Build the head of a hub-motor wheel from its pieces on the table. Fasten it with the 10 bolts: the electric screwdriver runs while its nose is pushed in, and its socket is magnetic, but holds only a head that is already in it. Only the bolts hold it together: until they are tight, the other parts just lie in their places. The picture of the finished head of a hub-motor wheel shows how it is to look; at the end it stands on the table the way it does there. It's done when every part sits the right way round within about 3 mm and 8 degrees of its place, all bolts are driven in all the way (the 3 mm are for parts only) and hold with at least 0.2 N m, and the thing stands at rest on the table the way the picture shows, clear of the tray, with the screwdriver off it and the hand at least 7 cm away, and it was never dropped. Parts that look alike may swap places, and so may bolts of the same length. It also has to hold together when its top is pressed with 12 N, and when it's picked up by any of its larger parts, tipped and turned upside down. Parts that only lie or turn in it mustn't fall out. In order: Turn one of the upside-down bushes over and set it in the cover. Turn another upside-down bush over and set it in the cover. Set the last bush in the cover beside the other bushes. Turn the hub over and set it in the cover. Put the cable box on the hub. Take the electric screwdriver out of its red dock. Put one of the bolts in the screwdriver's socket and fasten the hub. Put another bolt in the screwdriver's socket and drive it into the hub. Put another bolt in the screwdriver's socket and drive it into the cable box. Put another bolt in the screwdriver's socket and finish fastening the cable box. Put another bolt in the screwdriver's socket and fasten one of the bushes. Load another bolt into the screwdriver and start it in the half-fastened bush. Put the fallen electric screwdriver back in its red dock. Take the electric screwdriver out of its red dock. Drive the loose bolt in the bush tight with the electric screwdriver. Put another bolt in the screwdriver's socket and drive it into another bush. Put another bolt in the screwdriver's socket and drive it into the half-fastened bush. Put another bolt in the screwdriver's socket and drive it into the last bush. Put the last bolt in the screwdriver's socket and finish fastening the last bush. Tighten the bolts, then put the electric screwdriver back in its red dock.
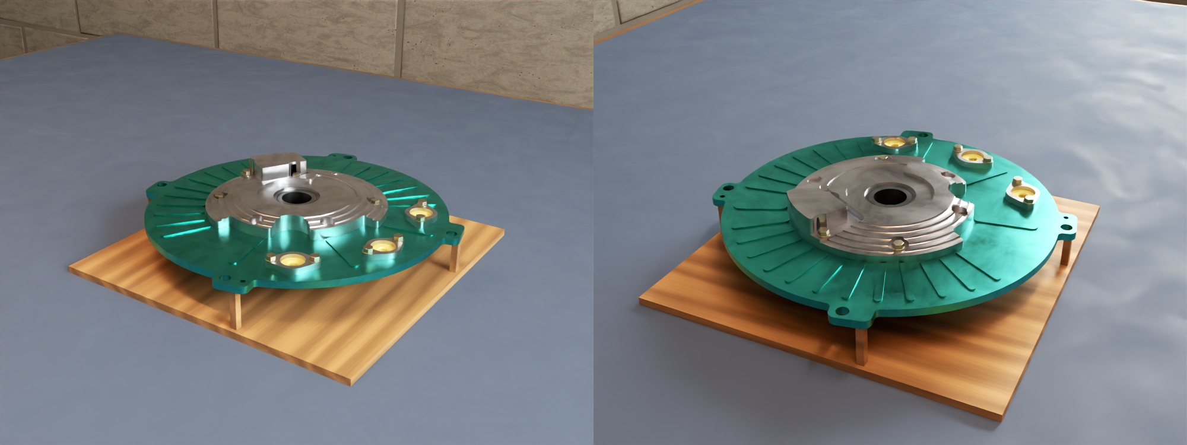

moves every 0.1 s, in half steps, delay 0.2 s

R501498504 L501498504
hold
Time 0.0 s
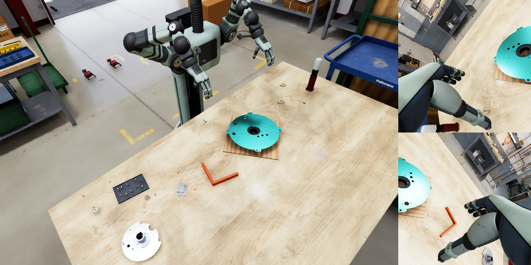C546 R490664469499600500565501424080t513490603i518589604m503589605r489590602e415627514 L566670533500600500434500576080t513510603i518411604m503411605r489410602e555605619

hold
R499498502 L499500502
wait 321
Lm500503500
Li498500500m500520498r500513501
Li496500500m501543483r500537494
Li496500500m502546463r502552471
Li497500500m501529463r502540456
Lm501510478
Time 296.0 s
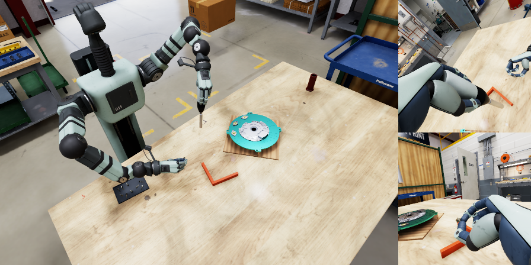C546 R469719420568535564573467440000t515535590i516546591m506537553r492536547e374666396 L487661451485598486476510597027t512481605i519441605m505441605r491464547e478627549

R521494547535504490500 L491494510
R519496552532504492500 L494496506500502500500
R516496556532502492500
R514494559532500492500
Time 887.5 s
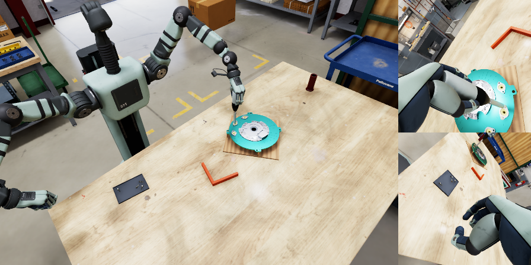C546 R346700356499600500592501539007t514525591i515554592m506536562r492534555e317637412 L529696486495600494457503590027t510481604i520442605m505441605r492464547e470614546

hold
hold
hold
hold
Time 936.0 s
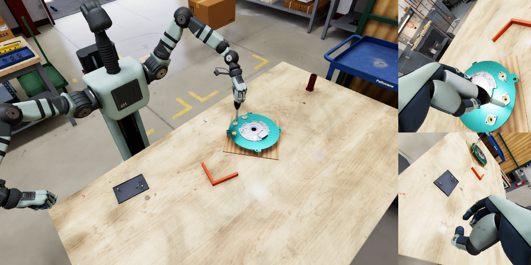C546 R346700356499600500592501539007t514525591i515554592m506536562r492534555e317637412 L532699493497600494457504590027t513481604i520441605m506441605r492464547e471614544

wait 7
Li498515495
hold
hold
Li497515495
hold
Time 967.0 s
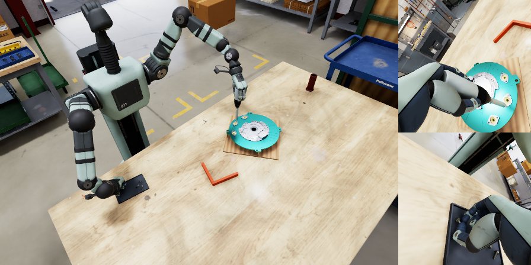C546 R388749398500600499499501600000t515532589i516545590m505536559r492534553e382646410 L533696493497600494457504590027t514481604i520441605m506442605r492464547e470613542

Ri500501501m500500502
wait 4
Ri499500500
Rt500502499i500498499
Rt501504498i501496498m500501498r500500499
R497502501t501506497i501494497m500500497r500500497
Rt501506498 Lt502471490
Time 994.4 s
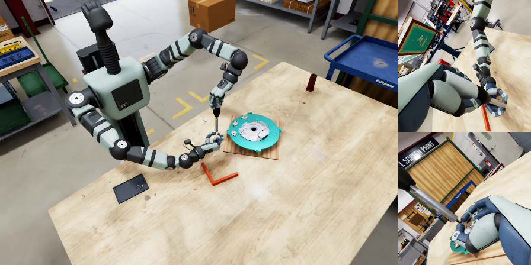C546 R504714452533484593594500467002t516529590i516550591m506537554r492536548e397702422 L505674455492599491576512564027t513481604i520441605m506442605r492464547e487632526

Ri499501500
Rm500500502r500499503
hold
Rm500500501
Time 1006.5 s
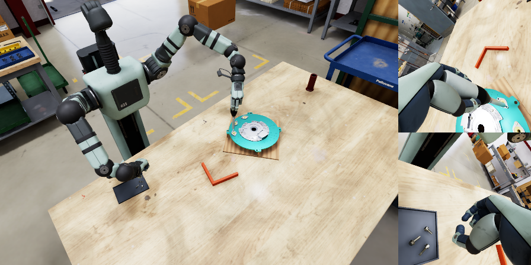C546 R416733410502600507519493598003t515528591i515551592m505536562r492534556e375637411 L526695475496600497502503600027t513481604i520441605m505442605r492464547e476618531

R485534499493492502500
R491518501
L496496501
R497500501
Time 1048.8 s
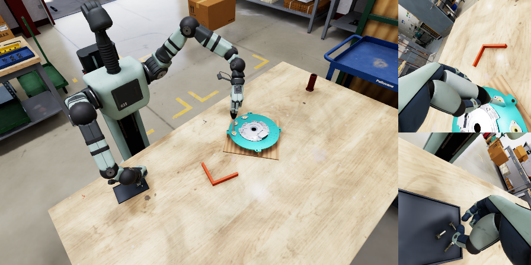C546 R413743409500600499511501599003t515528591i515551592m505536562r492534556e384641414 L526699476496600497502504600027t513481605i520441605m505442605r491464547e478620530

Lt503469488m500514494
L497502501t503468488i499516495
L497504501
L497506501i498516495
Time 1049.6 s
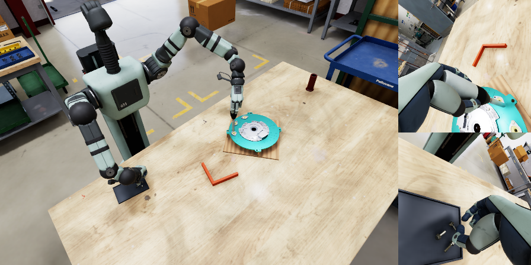C546 R413743409500600499511501599003t515528591i515551592m505536562r492534556e384641414 L526700476496600497502503600027t512481604i520441605m504442605r491464547e478620530

L497504501
L497504501
L497506501
hold
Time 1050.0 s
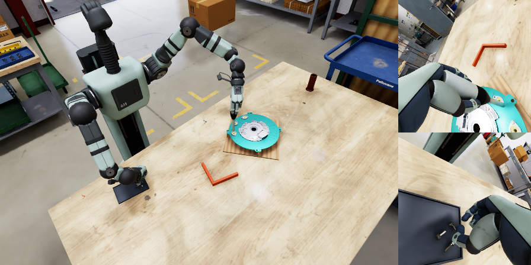C546 R413743409500600499511501599003t515528591i515551592m505536562r492534556e384641414 L526700476496600497502504600027t512481604i520441605m504442605r491464547e478620530

hold
L497506503i498518494
Lt490470487m501510496
L495506503t485470488m501508497
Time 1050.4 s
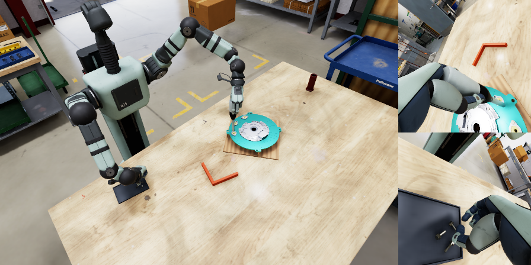C546 R413743409500600500511501599003t515528591i515551592m505536562r492534556e384641414 L527701475496600496501504600023t527479604i518440605m503446604r491464547e478620530

Lt487469487
Lt492469488i499518495m501512496
Lt499469488i499517495m501514495
L499504502t503470489m501515494
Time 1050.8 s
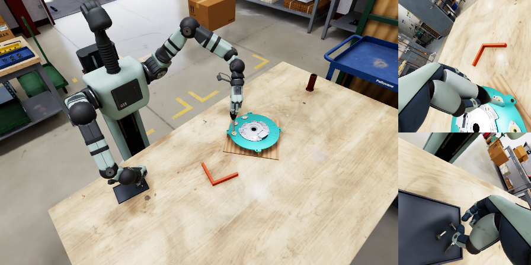C546 R412743409500600499511501599003t515528591i515551592m505536562r492534556e384641414 L526701476496600496502504600026t509480604i520441605m504441605r491464547e478620529

L497500501t505470489i498515495
L497492501t505471489
L498482499t506471489m499515494
L500474500
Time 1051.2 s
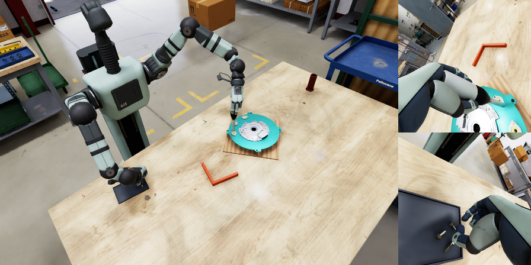C546 R413743409500600500511501599003t515528591i515551592m505536562r492534556e384641414 L526700475496600497502504600026t508480604i521442605m506441605r491464547e478620530

L498468499t506471490
L497476503
L497486501t506471490
Lm500514495
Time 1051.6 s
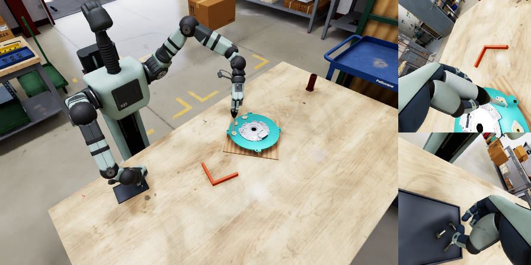C546 R413743409500600499511501599003t515528591i515551592m505536562r492534556e384641414 L527696475495600497502503600027t510481604i521441605m505441605r491464547e477619531

hold
hold
hold
Lt505471489
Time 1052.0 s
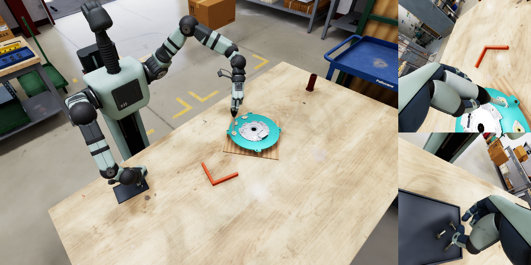C546 R413743409500600499511501599003t515528591i515551592m505536562r492534556e384641414 L527695475495600497502503600027t511481604i521441605m506442605r491464547e477619531

hold
hold
hold
hold
hold
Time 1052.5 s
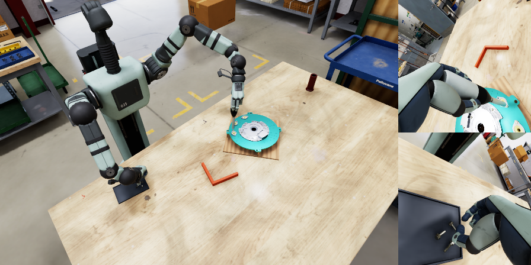C546 R413743409500600499511501599003t515528591i515551592m505536562r492534556e384641414 L527695475495600497502503600027t513481604i521441605m506442605r491464547e477619531

hold
Lt504471489
hold
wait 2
R497504501 Li497516495
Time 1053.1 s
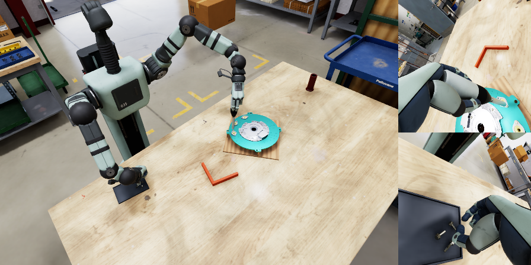C546 R413743409500600499511501599003t515528591i515551592m505536562r492534556e384641414 L527695475495600497502503600027t513481604i521441605m506442605r491464547e477619531

R497508501
R497514501
R496518501
R496518501
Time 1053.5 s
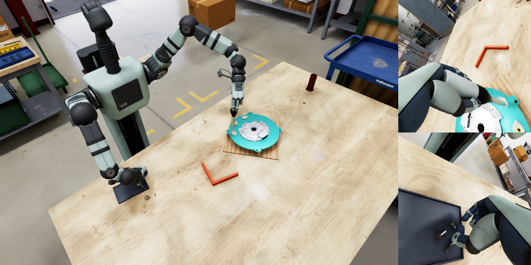C546 R413744409500600500511501599003t515528591i515551592m505536562r492534556e384642413 L527695475495600497502503600027t514481604i520441605m505442605r491464547e477619531

R496512501
hold
R497500501
R497500501t500502500i500498500
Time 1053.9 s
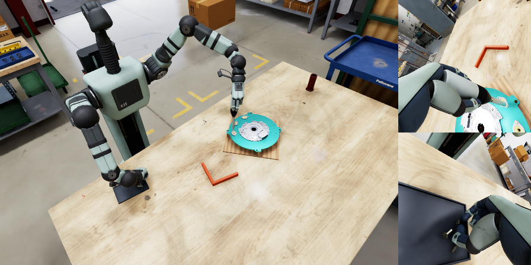C546 R412748409500600500511501599003t515528591i515551592m505536562r492534556e385644413 L527695475495600497502503600027t514481604i520441605m505442605r491464547e477619531

Rt500503499i500497499r500500499
R497500501t501506498i501495498m500500498r500500498
R498500499t500501500i500499500m500501500r500501500
Rm500500501r500500501
R497500497
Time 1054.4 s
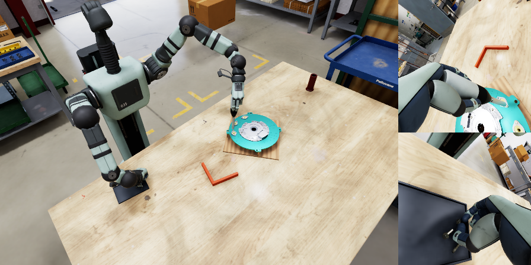C546 R412748409500600499511501599000t515532590i516547591m505536561r492534554e385645413 L527695475495600497502503600027t514481604i520441605m505442605r491464547e477619531

R497500495i500501500
R496502492t500499500
R497502489
R497502491
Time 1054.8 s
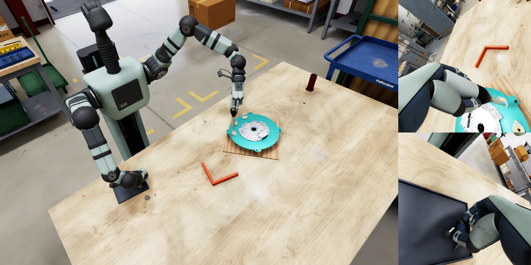C546 R412749408500600500511501599000t515531591i515549592m505536563r492534556e385645412 L527695475495600497502503600027t514481604i520441605m505442605r491464547e477619531

R497500495
hold
hold
hold
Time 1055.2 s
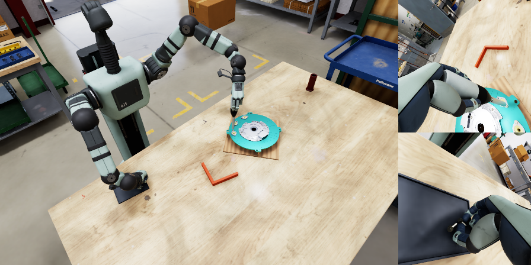C546 R412749407500600500511501599000t515530590i515549591m505536563r492534556e384646411 L527695475495600497502503600027t514481604i520441605m505442605r491464547e477619531

hold
hold
hold
Rt500501500i500499501
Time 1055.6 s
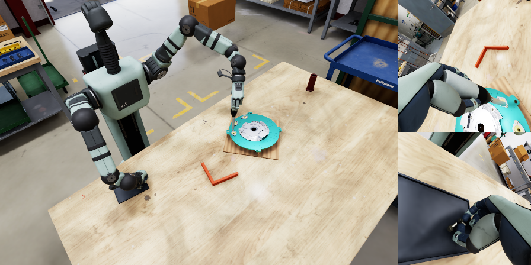C546 R412749407500600500511501599000t515530590i515549591m505536563r492534556e384646411 L527695475495600497502503600027t514481604i520441605m505442605r491464547e477619531

R497502501i500499500
Rt500504498i500497498m500500498r500500498 Lt502471489
Rt501506497i501495497m500500497
R496500499t501506497i501495498r500500497
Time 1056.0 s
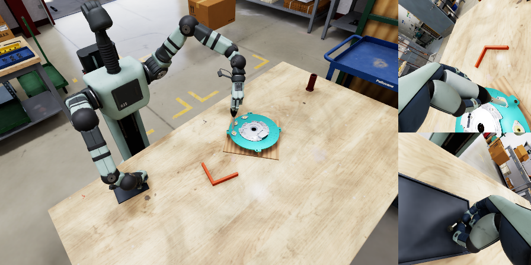C546 R412749407500600500511501599000t515531590i516548591m505536563r492534556e384646411 L527695475495600497502504600027t514481604i520441605m505442605r491464547e477619531

Rm500500497
R497498501m500500497r500500498
Rt500504499i500496498r500500498
Ri501496498m500500497r500500498
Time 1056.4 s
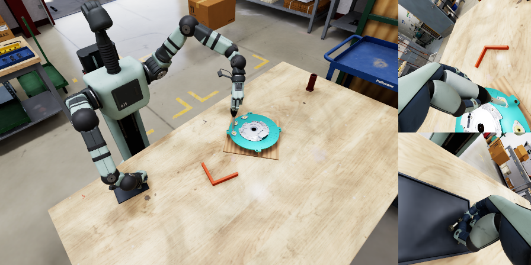C546 R412749407500600499511501599000t515534589i516546590m505536559r492534553e384647411 L527695475495600497502503600027t513481604i520441605m505442605r491464547e477619531

Ri501495498r500500498
Rt501508496i502492495m500500497r500500498
Ri501491495r500501498
Rt501509496m500501498r500501498
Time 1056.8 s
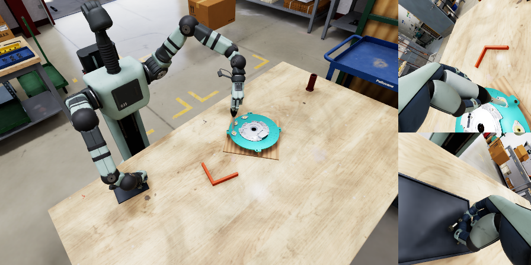C546 R412749407500600500511501599000t515534589i516546591m505536555r492534550e384647411 L527695475495600497502503600027t513481604i520441605m505442605r491464547e477619531

hold
Rt503506497i496495497m500501499r500501499
Rt503503499i495497499m500500501
Rt502501500i496499500m500500502r500500501
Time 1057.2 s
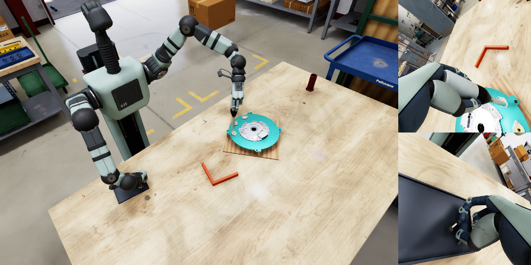C546 R412749407500600499511501599000t513536589i521543590m505537553r492535548e384646411 L527695475495600497502503600027t513481604i520441605m505442605r491464547e477619531

Rt503502499i500497498m500500503r500500503
Rm500500503
Rm500500503r500500502
hold
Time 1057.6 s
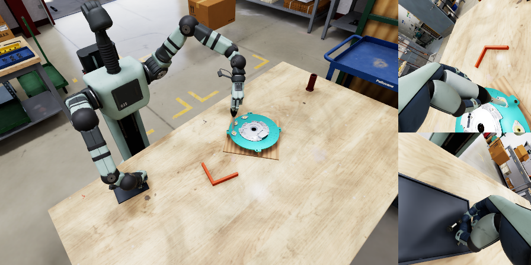C546 R412749407500600499511501599000t513534589i516546592m505537555r492535549e384646411 L527695475495600497502503600027t513481604i520441605m505442605r491464547e477619531

Rt501502500r500499501
hold
hold
hold
